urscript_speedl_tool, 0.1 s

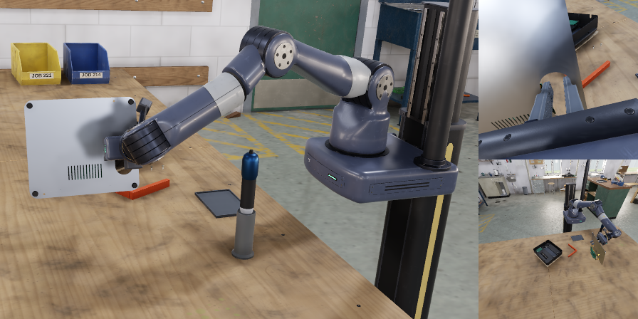R -219 494 1400, -33 38 86, 93 -2 37, 19. Base. Camera 664, 3 33 94, 100 -8 0

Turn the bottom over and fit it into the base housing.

speedl(in_tool([0.003, 0.005, -0.001, 0.00, 0.00, 0.00]), a=5)
rq_move(172)
set_base([-0.001, -0.046, 0.00])
